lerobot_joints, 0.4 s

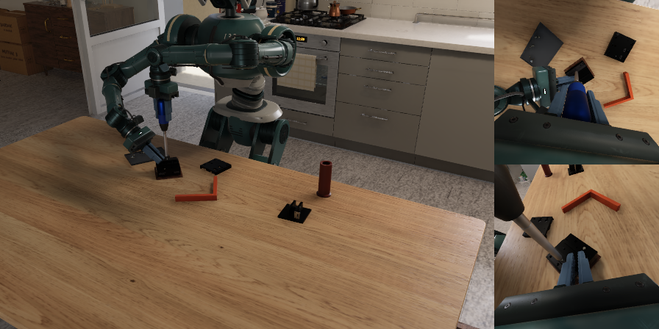R joints 55 39 -77 90 -69 52 -69, 435 -28 817, -12 77 -62, 99 16 0, 8. L joints 102 12 -98 98 -79 83 -97, 402 -22 967, 0 0 -100, 2 100 0, 35. Torso joints 371. Base. Camera 1525 1064 1551, -74 -49 -45, -55 83 0
{"right_j1.pos": 55.3, "right_j2.pos": 38.5, "right_j3.pos": -77.4, "right_j4.pos": 90.3, "right_j5.pos": -69.0, "right_j6.pos": 51.9, "right_j7.pos": -68.8, "right_grip.pos": 7, "left_j1.pos": 101.9, "left_j2.pos": 12.0, "left_j3.pos": -97.9, "left_j4.pos": 97.6, "left_j5.pos": -79.1, "left_j6.pos": 83.1, "left_j7.pos": -96.9, "left_grip.pos": 32, "t1.pos": 370.6, "forward.pos": 0.0, "left.pos": 0.0, "turn_left.pos": 0.0}

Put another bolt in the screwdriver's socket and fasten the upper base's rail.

{"right_j1.pos": 55.2, "right_j2.pos": 38.4, "right_j3.pos": -77.6, "right_j4.pos": 90.2, "right_j5.pos": -69.2, "right_j6.pos": 51.7, "right_j7.pos": -68.8, "right_grip.pos": 8, "left_j1.pos": 101.8, "left_j2.pos": 12.0, "left_j3.pos": -98.0, "left_j4.pos": 97.5, "left_j5.pos": -79.2, "left_j6.pos": 83.0, "left_j7.pos": -97.0, "left_grip.pos": 0, "t1.pos": 370.7, "forward.pos": 0.0, "left.pos": 0.0, "turn_left.pos": 0.0}
